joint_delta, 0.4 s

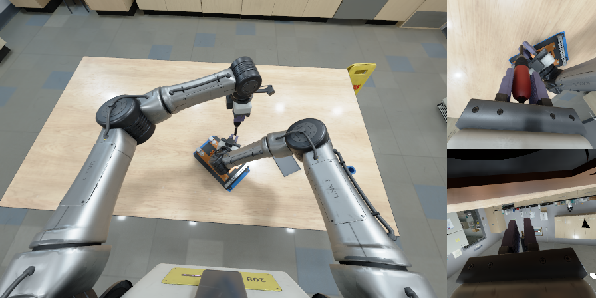R joints 75 2 -130 90 19 -97 -43, 529 -31 71, 85 -33 -41, 36 93 -1, 13. L joints 79 8 -80 81 77 -97 -10, 543 -35 256, 0 1 -100, -99 -16 0, 29. Torso joints 369. Base. Camera 216 3 732, 36 2 -93, 5 -100 0

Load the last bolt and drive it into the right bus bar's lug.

R498498501504500493502500 L501500500500500499500471 B500500500
